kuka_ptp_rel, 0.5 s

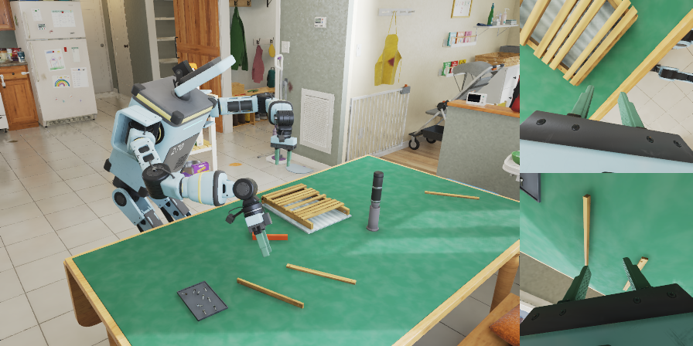R joints 99 46 -62 61 -130 70 -5, 708 -502 95, 45 -27 -85, -22 89 -39, 59. L joints 124 32 -93 92 -84 85 -33, 549 137 148, 0 -8 -100, -100 4 0, 44. Torso joints 368. Base. Camera 1091 -1533 804, -34 86 -37, 93 36 0

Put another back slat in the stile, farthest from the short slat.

R: PTP_REL {A1 -8.79, A2 -0.75, A3 11.51, A4 -16.53, A5 10.68, A6 -29.61, A7 3.91}
R: GRIP(38.4)
